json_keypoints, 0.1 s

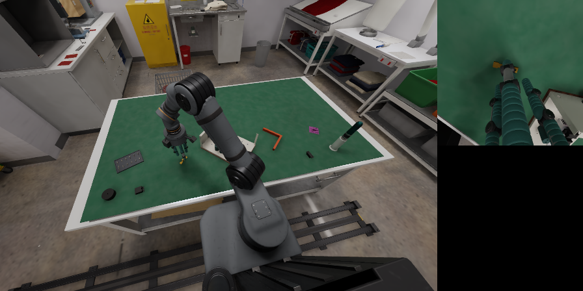R 500 251 58, -1 0 -100, 97 25 -1, 44. Base. Camera 12 152 747, 58 -13 -80, -22 -98 0
{"arm": {"points": [500.3, 250.8, 178.3, 468.5, 243.0, 58.5, 530.6, 259.0, 58.2]}, "base": [0.0, 0.0, 0.000]}

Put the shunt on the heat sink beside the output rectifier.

{"arm": {"points": [499.7, 251.0, 172.5, 478.6, 245.8, 52.6, 519.4, 256.3, 52.4]}}
